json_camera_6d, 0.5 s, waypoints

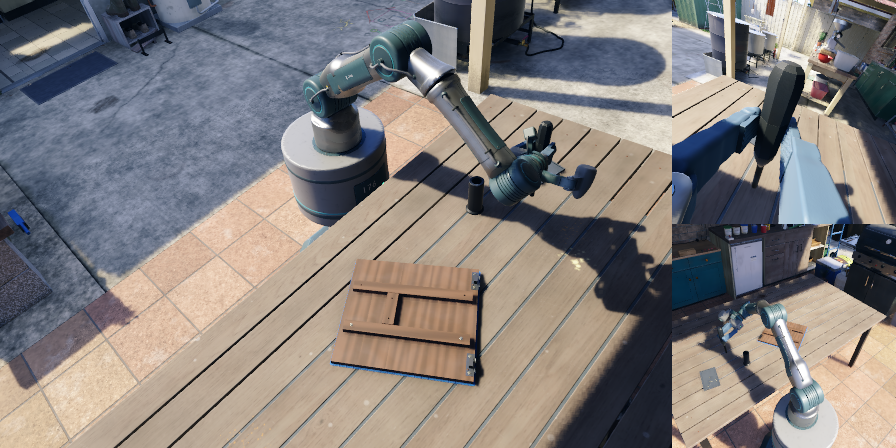R 508 -179 1184, 58 -38 72, 81 33 -48, 29. Base. Camera 1770, -15 -68 -72
{"arm": {"position": [0.508, -0.179, 1.184], "rotation": [0.054, -0.863, -0.502, 0.810, 0.331, -0.483], "gripper": 0.029}, "base": [0.000, 0.000, 0.000]}

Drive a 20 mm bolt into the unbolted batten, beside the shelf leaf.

{"arm": {"position": [0.567, -0.299, 1.283], "rotation": [-0.029, -0.891, -0.452, 0.938, 0.132, -0.321], "gripper": 0.000}, "base": [0.000, 0.000, 0.000]}
